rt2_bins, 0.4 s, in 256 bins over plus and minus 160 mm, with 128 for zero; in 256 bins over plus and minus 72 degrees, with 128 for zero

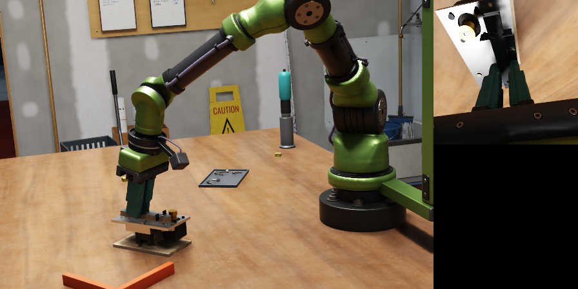R 443 -24 75, 18 -19 -97, 71 70 0, 14. Camera 561 1185 455, -22 -95 -22, -97 24 -7

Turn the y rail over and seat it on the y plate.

0 128 128 123 128 128 128 255
